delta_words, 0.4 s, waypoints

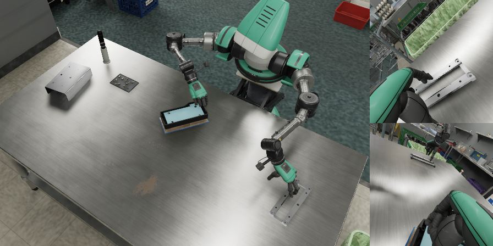R 99 1242 1140, 25 96 -13, 35 -21 -91, 0, tips 21 44 80, 18 47 124, 6 44 75, -10 40 66, -22 39 60. L 412 1267 682, 0 100 -1, -75 1 66, 96, tips 15 12 123, 24 -105 124, 6 -105 125, -10 -41 66, -21 -38 59. Base. Camera 1349, 0 77 63, 100 1 0

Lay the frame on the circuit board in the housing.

R right 0 tipaway 0t500500500i500500500m500500500r500500500l500500500 L right 0 tipaway 0t500500500i500500500m500500500r500500500l500500500 B501563500
